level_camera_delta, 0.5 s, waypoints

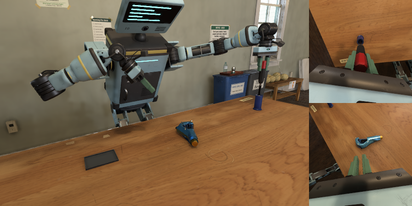R -20 168 751, 64 77 4, 6 1 -100, 12. L 614 136 1017, 1 100 1, -99 1 -14, 28. Base. Camera 1143, -1 29 96, 100 5 0

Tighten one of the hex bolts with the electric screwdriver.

R500500500500500500500 L436480469500502501474
